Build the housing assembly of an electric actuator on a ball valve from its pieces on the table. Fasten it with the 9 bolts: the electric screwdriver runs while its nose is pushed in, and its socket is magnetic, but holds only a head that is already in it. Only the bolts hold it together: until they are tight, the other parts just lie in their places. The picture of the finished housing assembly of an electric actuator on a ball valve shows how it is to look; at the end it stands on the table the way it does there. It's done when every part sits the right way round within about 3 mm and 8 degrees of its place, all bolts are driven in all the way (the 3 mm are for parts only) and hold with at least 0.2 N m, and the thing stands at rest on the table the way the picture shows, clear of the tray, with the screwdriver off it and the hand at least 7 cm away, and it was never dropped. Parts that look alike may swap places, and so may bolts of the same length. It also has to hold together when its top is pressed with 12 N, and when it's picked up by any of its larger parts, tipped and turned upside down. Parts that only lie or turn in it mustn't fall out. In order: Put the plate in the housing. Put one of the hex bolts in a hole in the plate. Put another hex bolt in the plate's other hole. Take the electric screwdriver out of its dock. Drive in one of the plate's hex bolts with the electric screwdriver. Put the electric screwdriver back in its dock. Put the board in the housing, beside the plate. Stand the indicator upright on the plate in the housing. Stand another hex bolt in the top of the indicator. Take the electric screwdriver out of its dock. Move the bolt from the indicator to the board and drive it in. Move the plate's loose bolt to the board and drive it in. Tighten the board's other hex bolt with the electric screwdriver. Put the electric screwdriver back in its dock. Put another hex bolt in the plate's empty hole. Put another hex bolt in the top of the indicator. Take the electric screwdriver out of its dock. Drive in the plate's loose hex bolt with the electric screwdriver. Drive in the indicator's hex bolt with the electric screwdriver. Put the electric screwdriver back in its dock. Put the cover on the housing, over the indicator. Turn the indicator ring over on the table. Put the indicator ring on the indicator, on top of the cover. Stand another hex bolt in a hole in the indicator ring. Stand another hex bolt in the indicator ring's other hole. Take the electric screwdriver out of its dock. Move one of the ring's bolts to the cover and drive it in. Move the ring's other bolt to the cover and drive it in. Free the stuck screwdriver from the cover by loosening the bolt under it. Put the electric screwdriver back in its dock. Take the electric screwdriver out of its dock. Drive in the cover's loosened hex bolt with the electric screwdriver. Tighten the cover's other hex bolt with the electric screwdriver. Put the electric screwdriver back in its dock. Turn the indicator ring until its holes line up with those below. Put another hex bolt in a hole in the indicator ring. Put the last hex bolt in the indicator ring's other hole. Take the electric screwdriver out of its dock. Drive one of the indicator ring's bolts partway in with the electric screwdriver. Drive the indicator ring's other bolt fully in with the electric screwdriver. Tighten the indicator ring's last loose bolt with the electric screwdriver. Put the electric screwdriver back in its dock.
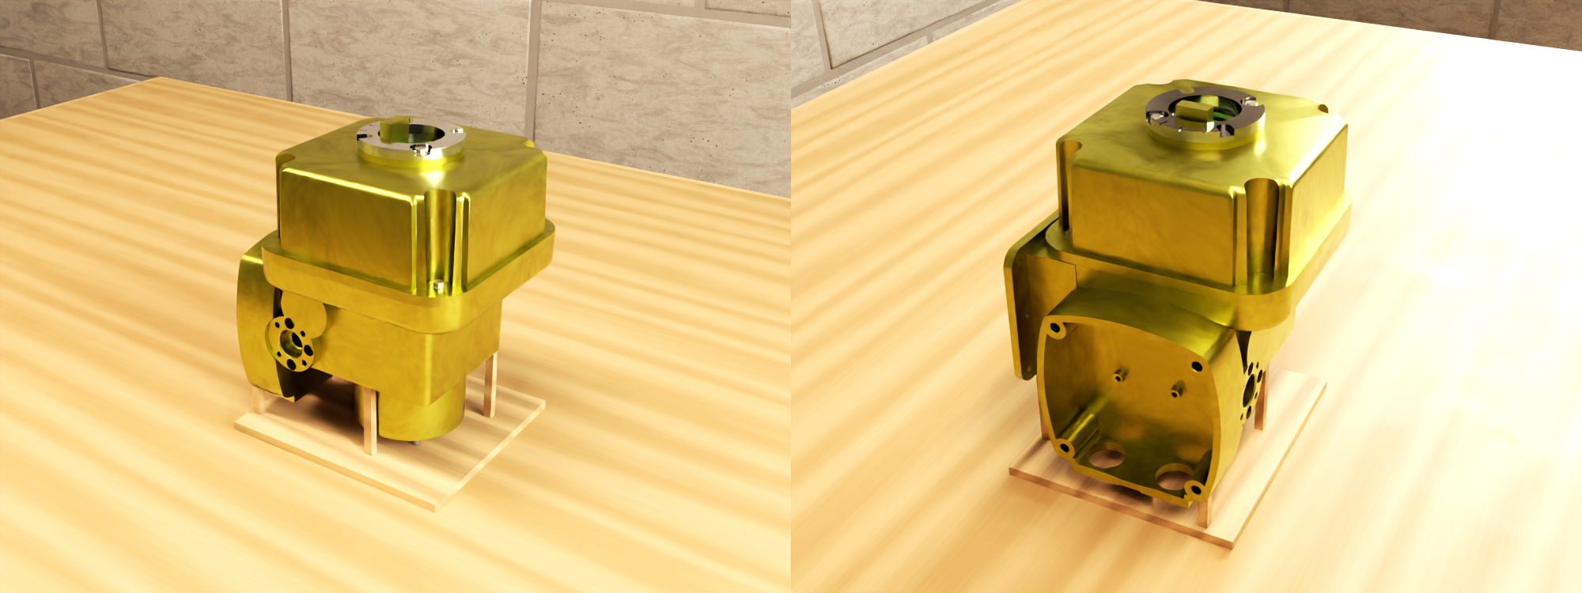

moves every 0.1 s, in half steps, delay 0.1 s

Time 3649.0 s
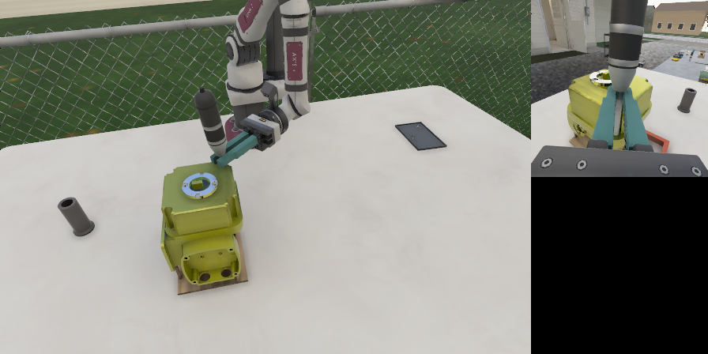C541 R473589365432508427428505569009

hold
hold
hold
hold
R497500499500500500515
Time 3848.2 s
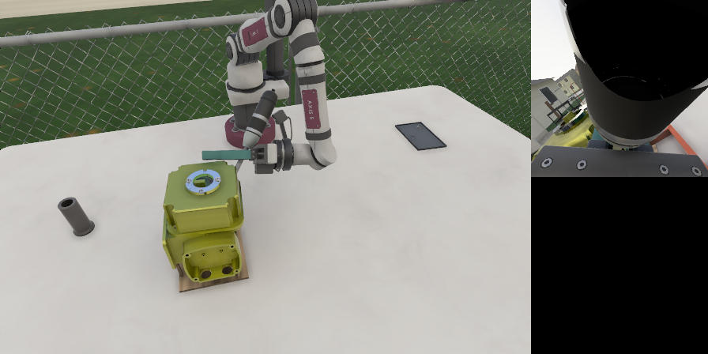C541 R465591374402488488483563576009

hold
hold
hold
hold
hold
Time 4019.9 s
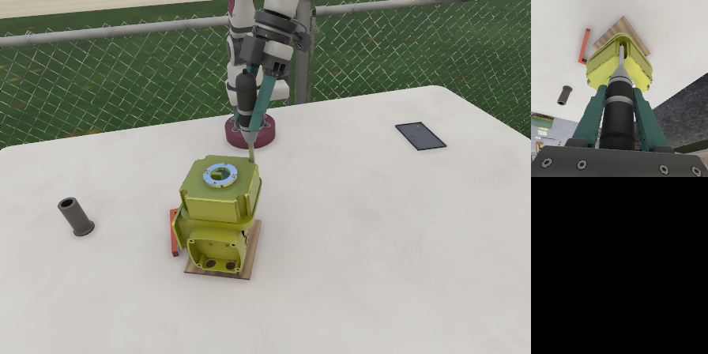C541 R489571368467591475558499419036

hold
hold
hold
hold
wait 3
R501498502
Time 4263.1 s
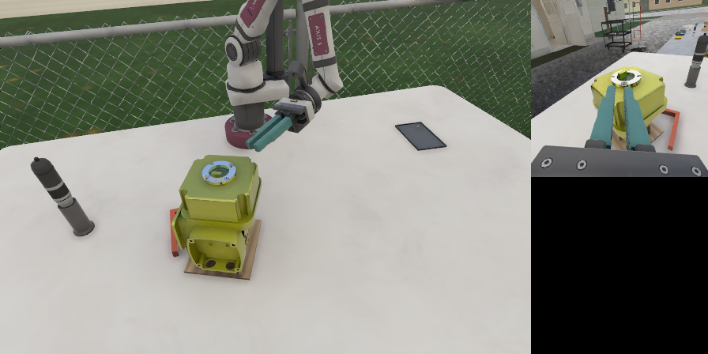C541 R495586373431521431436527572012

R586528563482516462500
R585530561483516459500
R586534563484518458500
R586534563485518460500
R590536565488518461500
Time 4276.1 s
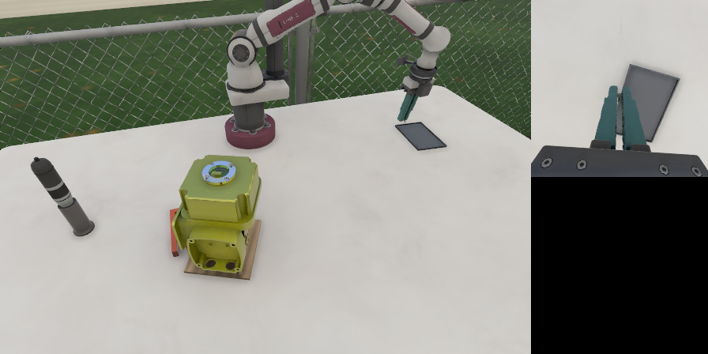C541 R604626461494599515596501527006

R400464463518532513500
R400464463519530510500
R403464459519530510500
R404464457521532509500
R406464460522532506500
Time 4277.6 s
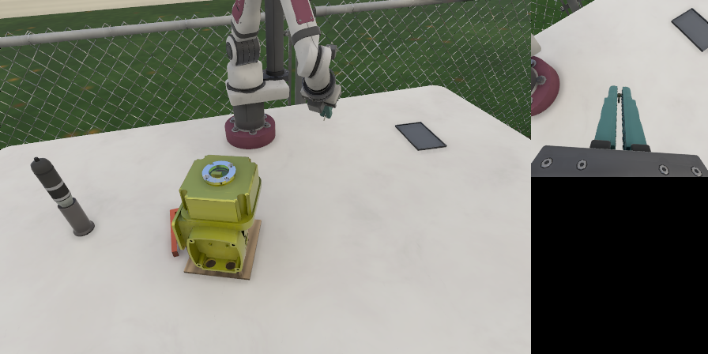C541 R534599424532574559583508445006

R423468437518534488500
R423470433516534487500
R423472430515534485500
R427472428514536483500
R429474427514536483500
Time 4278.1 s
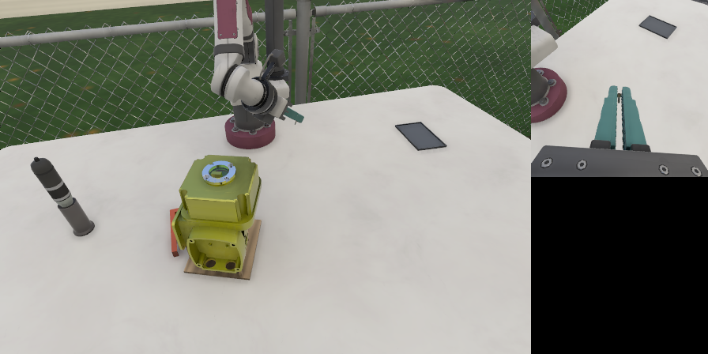C541 R514591406559560554563507423006

R430474422513536482500
R430474417509536479500
R429474415508538477500
R429474415506540478500
R428476414504540478500
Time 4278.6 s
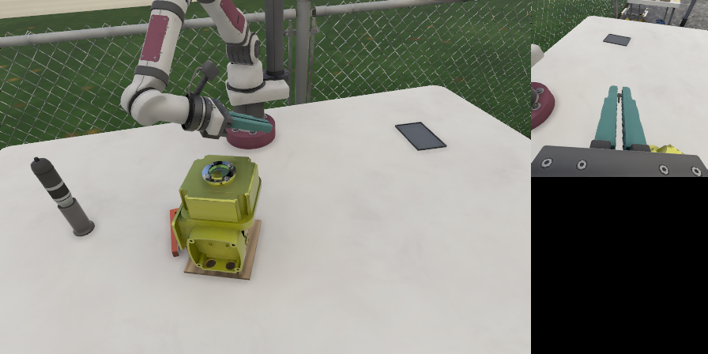C541 R496583385584542535536506407006

R427476412504540478500
R430476413501540477500
R431478415498540476500
R434480415498540476500
R440488423498536480500
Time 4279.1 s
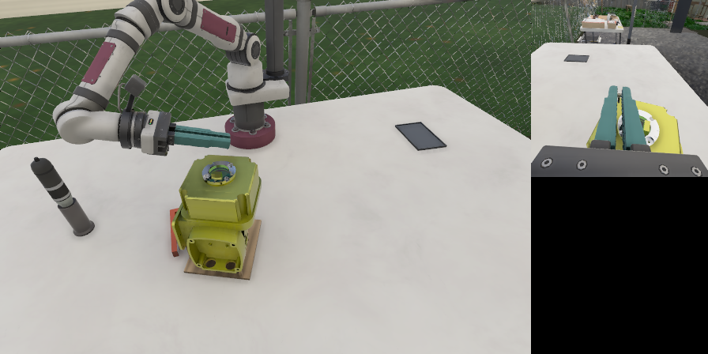C541 R477577363597523505504503400006

R452500440499530485500
R466512459496520488500
R483522477497512495500
R495524491499506498500
R499518498
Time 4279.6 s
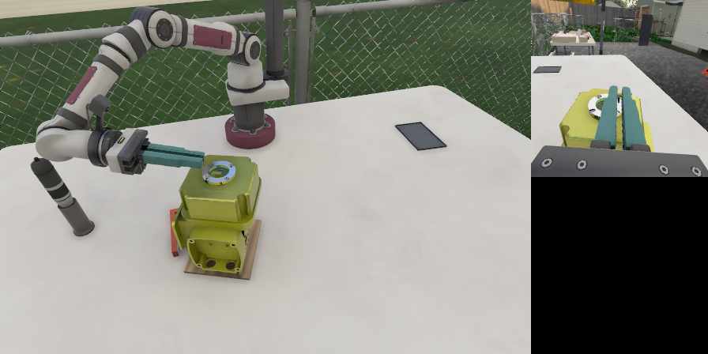C541 R470580354598515490489502401006

R499510498
hold
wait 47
R501502502
hold
R502504504
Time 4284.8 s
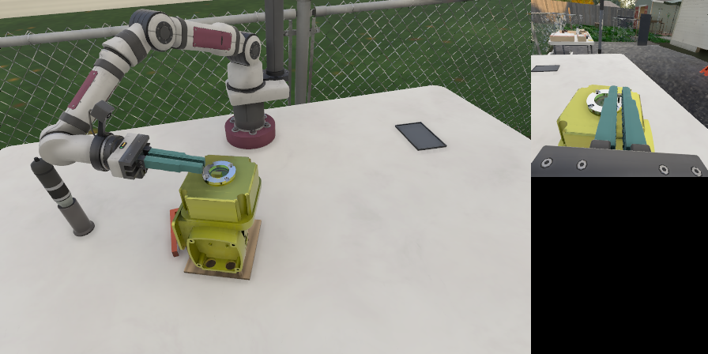C541 R470582354598515489489502401006

R502508504
R502510504
R502510504
R503508501
R502508499
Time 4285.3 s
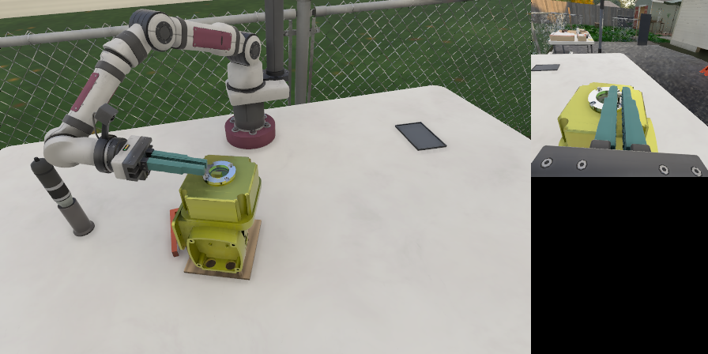C541 R470584354598515489489502401006

R500506500
R500504500
R500504500
R500502500
hold
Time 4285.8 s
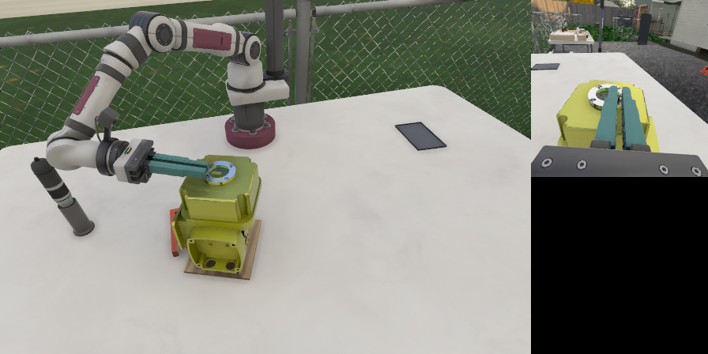C541 R471585354598515489489502401006

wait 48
R500502500
hold
R500502500
R500502500
R501502502
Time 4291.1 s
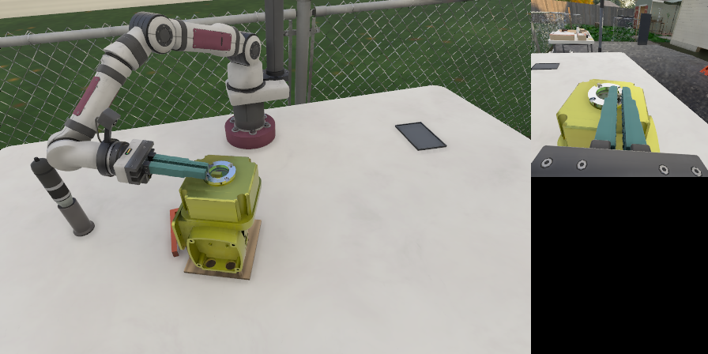C541 R471586354598515489489502401006

R501502502
R500502500
hold
hold
R500502500
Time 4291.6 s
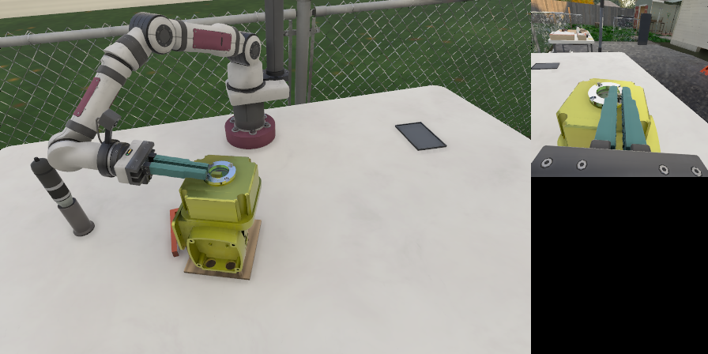C541 R471586354598515489489502401006

hold
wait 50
R500502500
hold
R500502500
R500502500
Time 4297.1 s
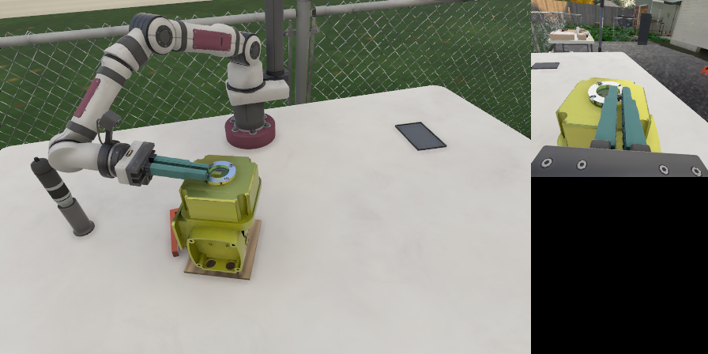C541 R471587354598515489489502401006

R500502500
R500502500
hold
hold
hold
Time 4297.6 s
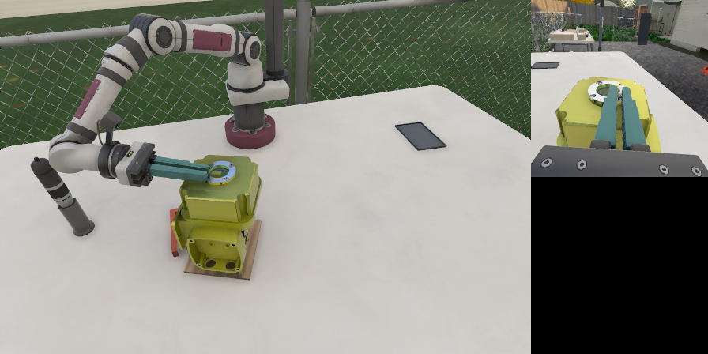C541 R471587354598515489489502401006

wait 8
R500500500500500500514
R500500500500500500504
hold
hold
hold
hold
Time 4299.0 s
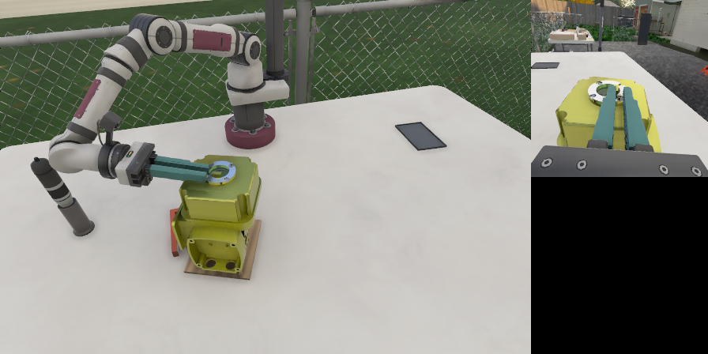C541 R471587354598515489489502401010

hold
hold
hold
hold
hold
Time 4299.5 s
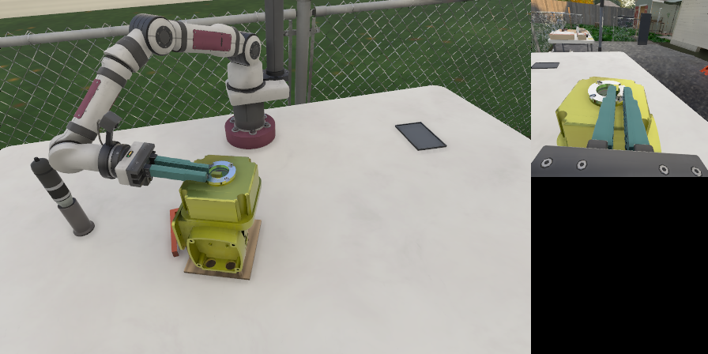C541 R471587354598515489489502401010

hold
hold
hold
hold
hold
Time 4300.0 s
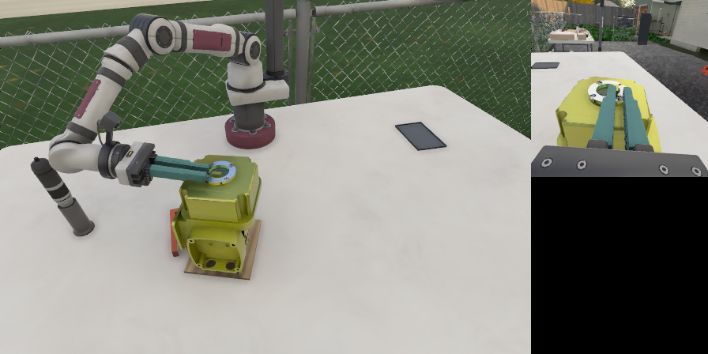C541 R471587354598515489489502401010

hold
hold
hold
hold
hold
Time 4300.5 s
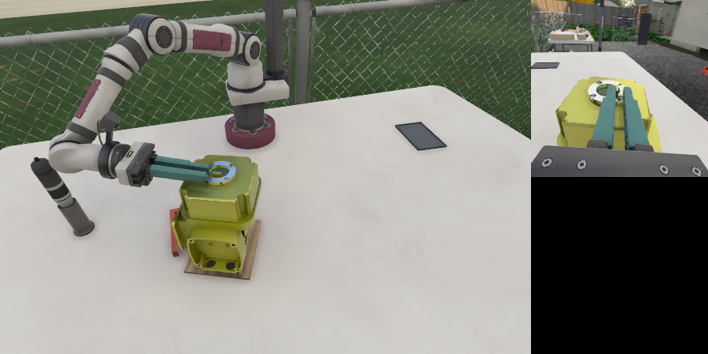C541 R471587354598515489489502401010

hold
hold
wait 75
R500496500
R498490501
R496484502
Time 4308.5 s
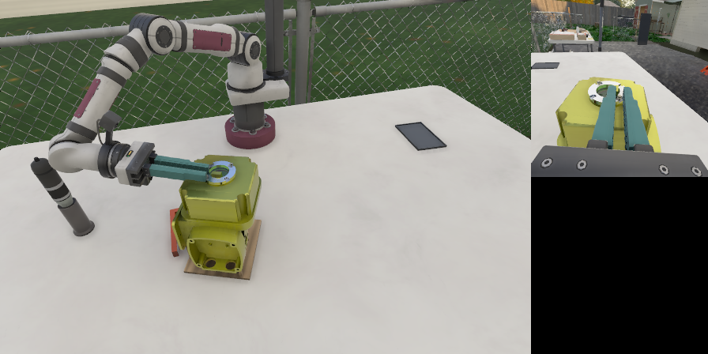C541 R470586354598515489489502401010

R492482507500500504540
R483484518497496515540
R470490537494494531540
R455502556489490547540
R442512570485486560533
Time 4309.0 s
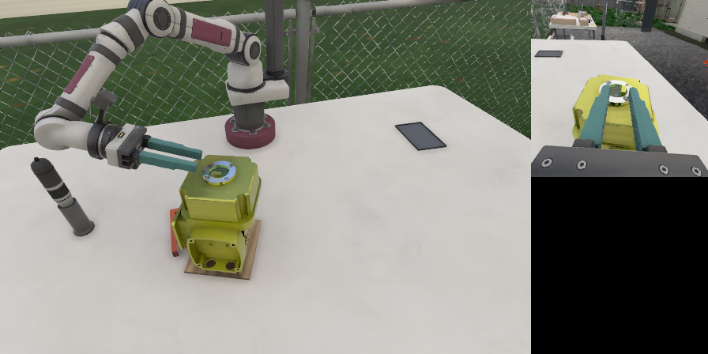C541 R464583362594534491492496400041

R430520572484482568500
R423524567484480572500
R412526561484478575500
R406528553484476575500
R398532542484474575500
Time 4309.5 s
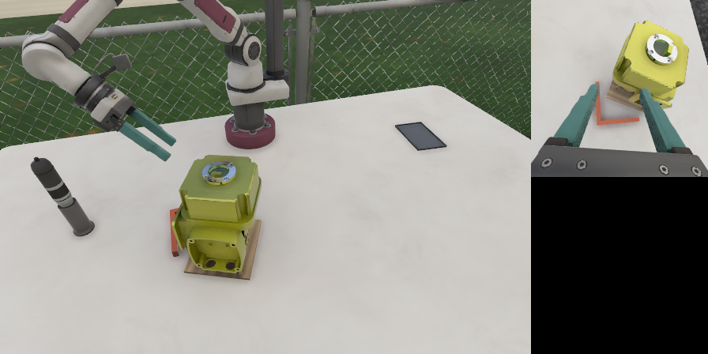C541 R444590378557582494516482403060

R389536530483474573500
R384540517482474571500
R383540506483472570500
R382538496483472569500
R381536487482472564500
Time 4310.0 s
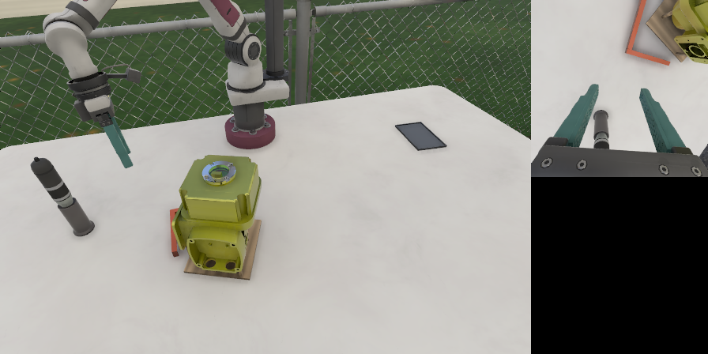C541 R414600382502599486548486414060

R389534480483474557500
R402530478485476549500
R422524478490482535500
R443518479492490523500
R464510483496496514500
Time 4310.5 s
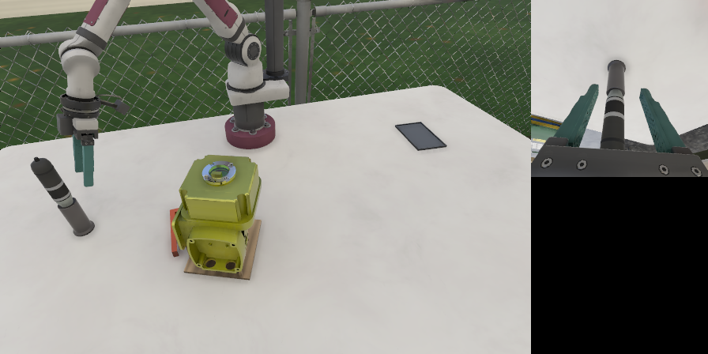C541 R392607377471592472566498425060

R480506488
hold
hold
hold
hold
hold
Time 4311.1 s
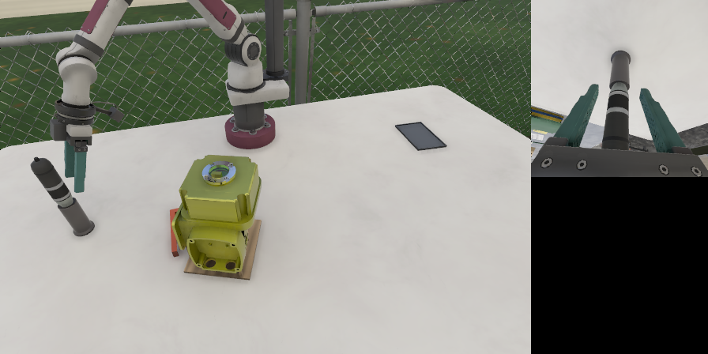C541 R389608375469591472566500425060

hold
R499500498
R496502497
R492504493
R486506487
R482510483
R478510480
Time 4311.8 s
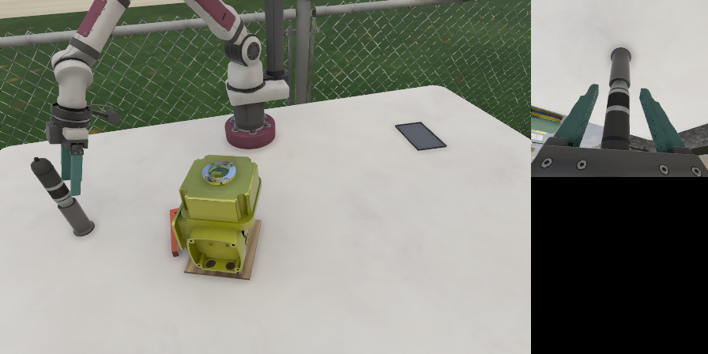C541 R386610373469591472566499425060

R478508480
R480502484
R484500488
R491500491
R494502494
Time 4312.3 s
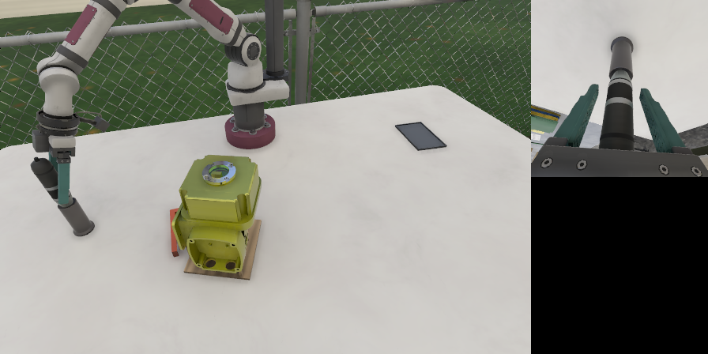C541 R382611369469591472566499425060

R496500497
hold
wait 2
R500500500500500500460
R500500500500500500460
R500500500500500500460
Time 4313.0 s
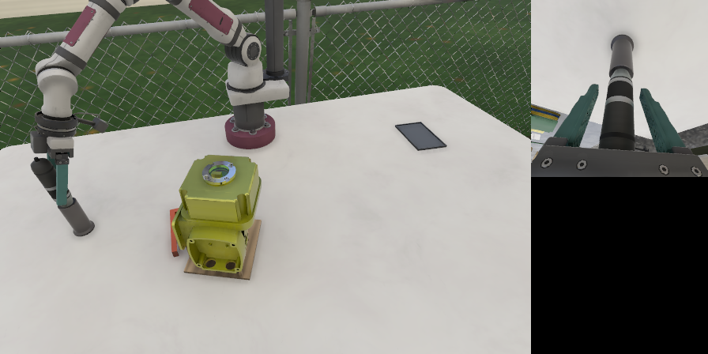C541 R382611369469591472566499425053

R500500500500500500460
R500500500500500500462
hold
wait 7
R500498500
R500494500
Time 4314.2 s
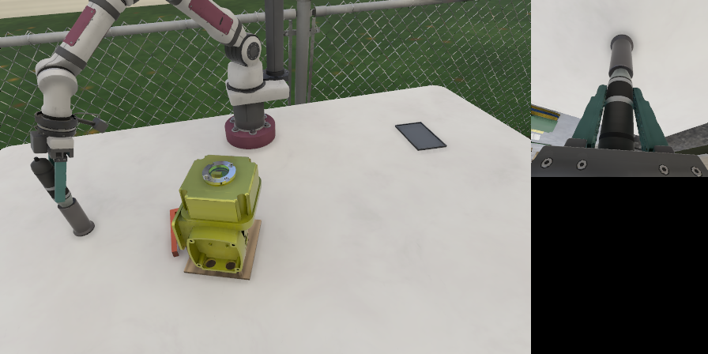C541 R382611369469591472566499425036

R500486500
R500472500
R500460500
R500454500
R499450498
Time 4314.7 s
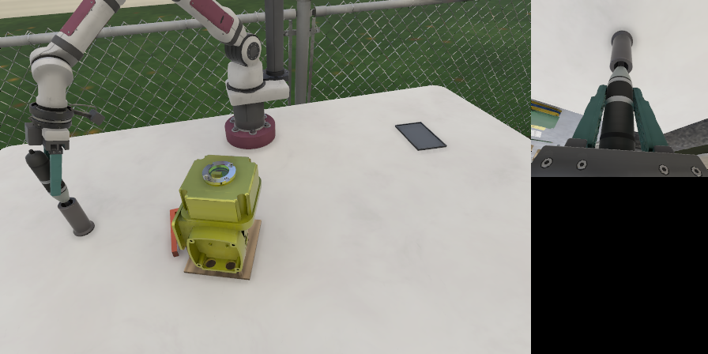C541 R382604369469591472566499425035

R502448499
R503446501
R502446499
R506446499
R520450498
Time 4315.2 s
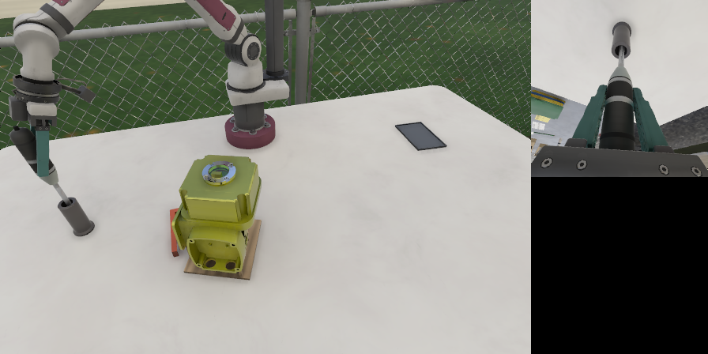C541 R383590369469591472566499425035

R538454500501498497500
R565460499503498496500
R587460496504498495500
R597460495504498495500
R601462493504498495500
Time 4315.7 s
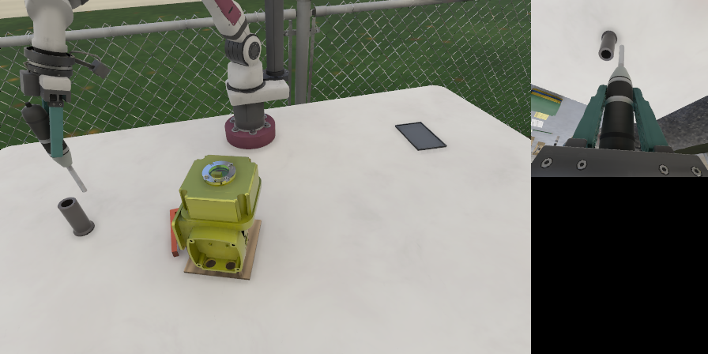C541 R400579368471592473567500426035

R603462489504500495500
R603462489
R602462490504500498500
R599462490504502498500
R599462490
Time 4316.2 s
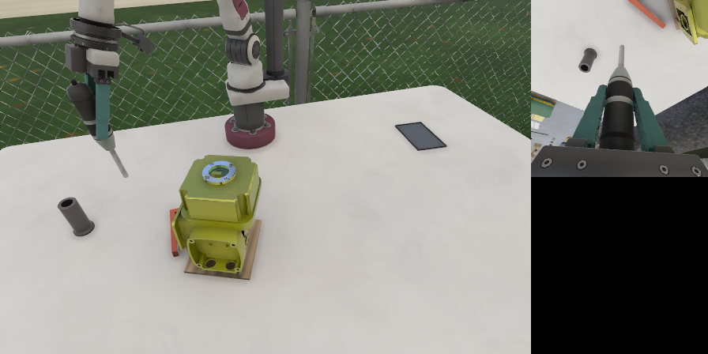C541 R426569366472593477567501425035

R599462490502504499500
R602462490500504500500
R604462491498504501500
R603462492498504501500
R600462491496506502500
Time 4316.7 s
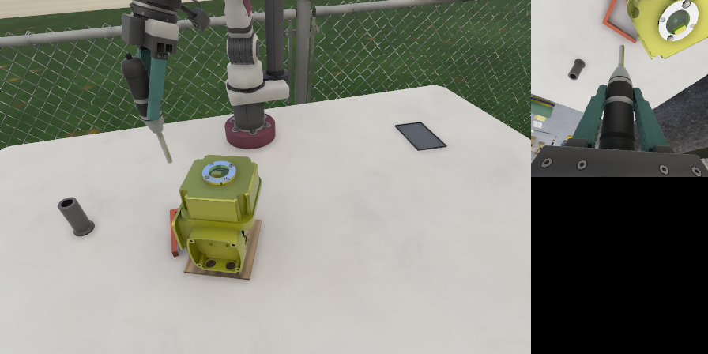C541 R452559364470593478564502423035

R600460491496506500500
R597462491496506500500
R587470489496506500500
R570484491496506500500
R549496494496504500500
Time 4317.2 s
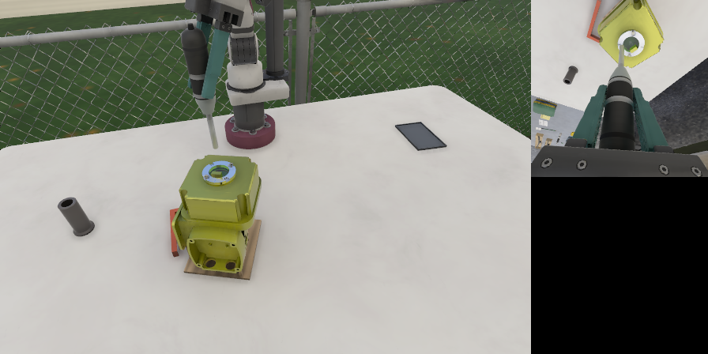C541 R475551362467591476559500419035

R528506496
R512508498
R504508500
hold
hold
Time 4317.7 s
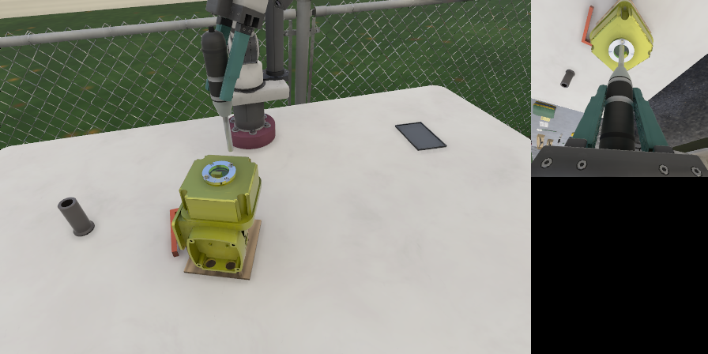C541 R479553362467591476558500419035

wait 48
R499500498
R499504498499500503500
R498506496
R498506496
R499504498
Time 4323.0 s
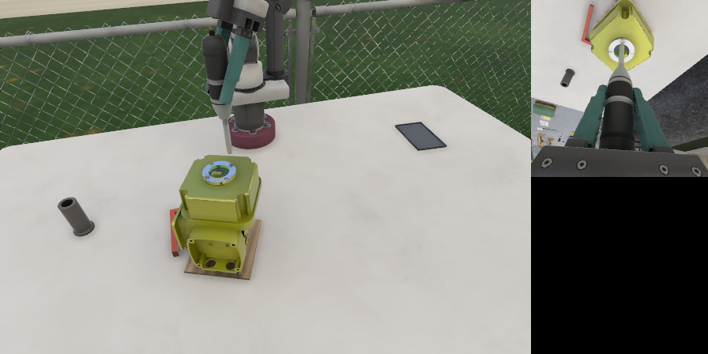C541 R479554361466591475558500419035

R500502500
hold
hold
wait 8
R500500500
R499504498
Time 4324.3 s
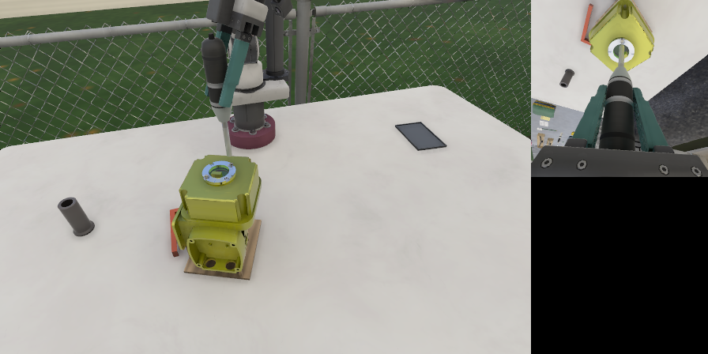C541 R479555361466591475558500419035

R499508498
R500510500
R500508500
R500506500
R501506502
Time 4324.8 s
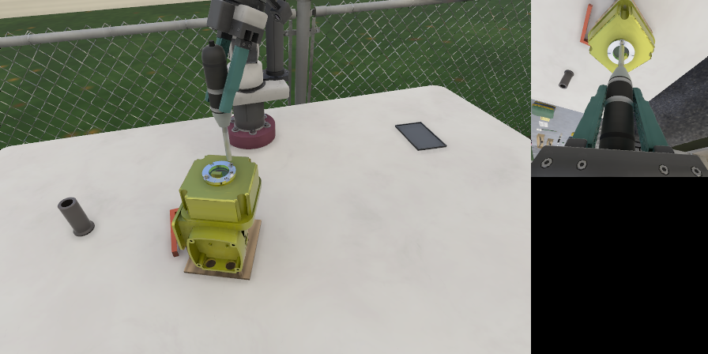C541 R478557361466591475558500419035

R501504502
R501502502
R500502500
R500500500
hold
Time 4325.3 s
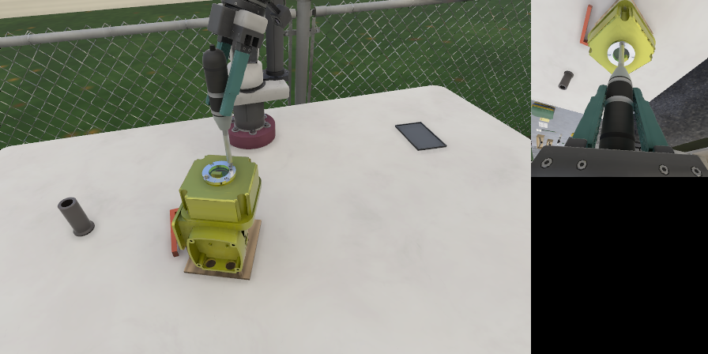C541 R478559361466591475558500419035

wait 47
R500500500
R501502502
R501502502
hold
R500502500
hold
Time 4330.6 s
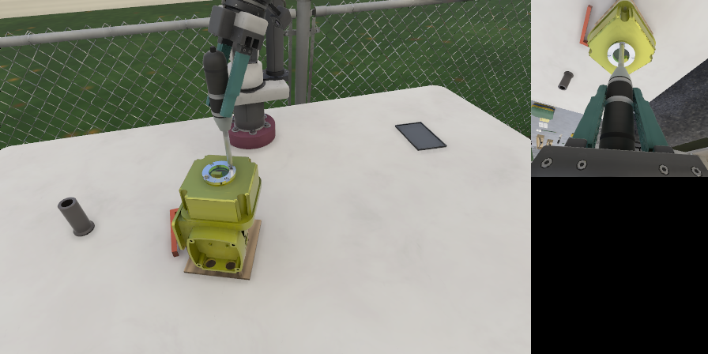C541 R478559361466591475558500419035

R500502500
hold
R500502500
hold
hold
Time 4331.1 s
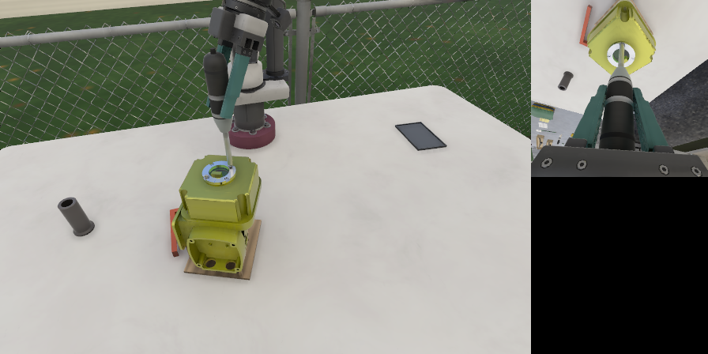C541 R478560361466591475558500419035

R501502502
hold
hold
hold
hold
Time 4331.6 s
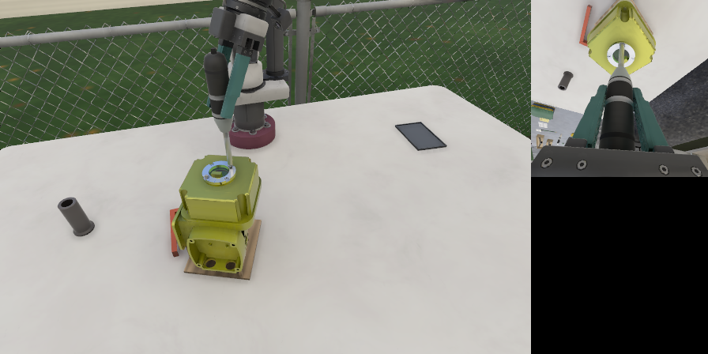C541 R479560361466590475558500419035

hold
hold
hold
hold
hold
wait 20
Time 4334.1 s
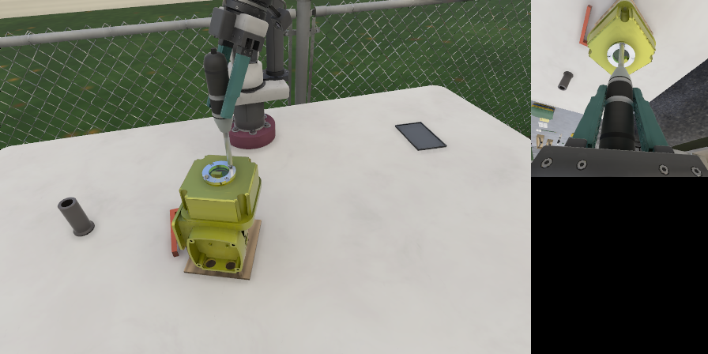C541 R479560361466590475558500419035

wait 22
R500504500
R499504498
hold
R500504500
hold
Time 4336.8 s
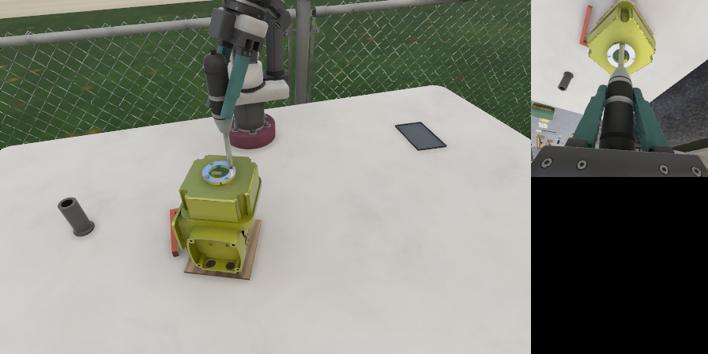C541 R479560361466591476558500419035

R500504500
hold
R499504498
hold
R499504498
